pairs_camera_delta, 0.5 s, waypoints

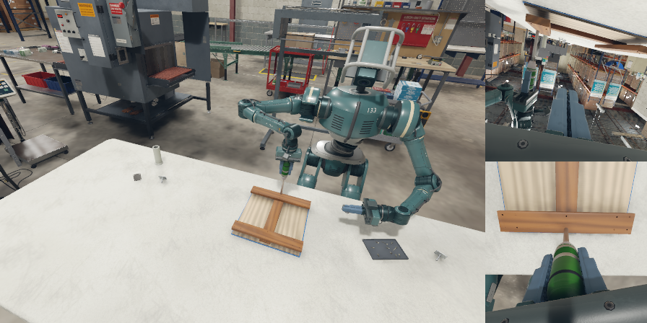R 201 47 1113, -5 83 56, -99 -10 7, 31. L 439 199 1004, -96 -9 25, -26 54 -80, 2. Base. Camera 1595, 4 -82 -56

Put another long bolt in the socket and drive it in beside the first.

R: position x=+1 y=-1 z=+0 rotation rx=-0.2 ry=+3.6 rz=+2.2 grip=-31 | L: position x=+0 y=+0 z=+0 grip=-2 | base forward=+0 left=+0 turn_left=+0.0
